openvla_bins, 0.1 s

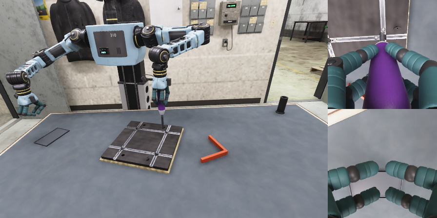R -719 39 963, 5 89 46, 35 -45 82, 6, tips 19 -11 109, 19 11 109, -19 11 109, -19 -11 109. L -12 -31 822, 4 87 49, 33 -48 81, 7, tips 21 11 129, 19 -13 130, -19 -7 128, -19 10 129. Base. Camera 548, -5 -89 -46

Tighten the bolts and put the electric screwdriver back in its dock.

128 128 128 128 128 128 14 128 128 128 128 128 128 128 128 128 128 128 128 128 131 130 128 128 128 0 128 128 128 128 128 128 128 128 128 128 128 128 128 128 128
